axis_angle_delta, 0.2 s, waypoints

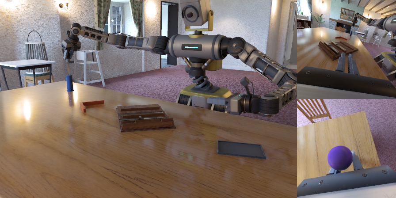R 301 -804 987, 0 -54 -84, -100 0 1, 29. L 401 251 889, 0 -100 -9, -100 0 0, 10. Base. Camera 1312 636 1151, -77 -59 -26, -61 79 0

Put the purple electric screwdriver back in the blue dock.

right position: 0.1 0.1 -4.4; rotation: 0.03 -1.00 0.00 0.1; gripper: 0.0
left position: -0.1 0.0 0.0; rotation: 0.80 -0.59 0.11 0.9
base: 0.0 0.0 0.0
